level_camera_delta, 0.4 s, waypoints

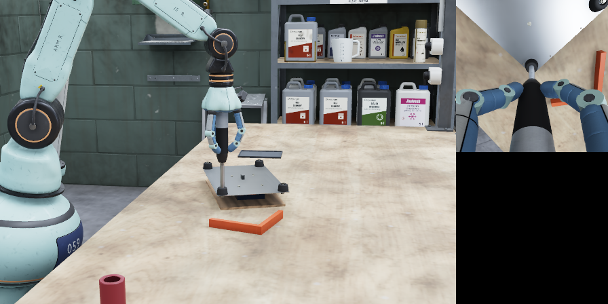R -18 323 1559, 0 100 -1, 41 -1 -91, 24, tips 0 -20 146, 17 9 146, -18 11 147. Base. Camera 1244, 0 21 98, 100 1 0

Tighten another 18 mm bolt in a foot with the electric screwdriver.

R500504500500501502486t500528483i465481471m535478471 B500500500
